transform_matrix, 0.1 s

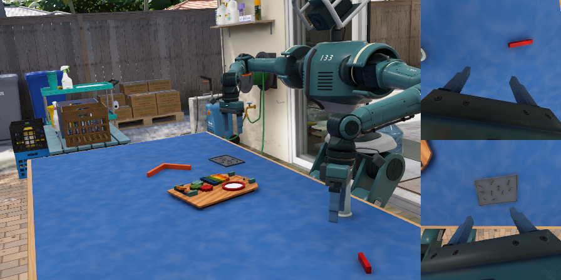R 329 -296 142, 0 0 -100, 23 -97 0, 81. L 451 518 93, 12 3 -99, 74 66 11, 87. Base. Camera 1082 1291 520, -37 -90 -23, -92 39 -7
right matrix: 0.973 0.229 0.001 0.329 0.229 -0.973 0.002 -0.296 0.002 -0.002 -1.000 0.142; gripper: 0.081
left matrix: -0.659 0.742 0.119 0.451 0.750 0.661 0.029 0.518 -0.057 0.108 -0.993 0.093; gripper: 0.087
base: 0.000 0.000 0.000

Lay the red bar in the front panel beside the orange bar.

right matrix: 0.973 0.229 0.001 0.329 0.229 -0.973 0.002 -0.296 0.001 -0.002 -1.000 0.142
left matrix: -0.776 0.627 0.069 0.436 0.629 0.777 0.020 0.568 -0.041 0.059 -0.997 0.092; gripper: 0.090
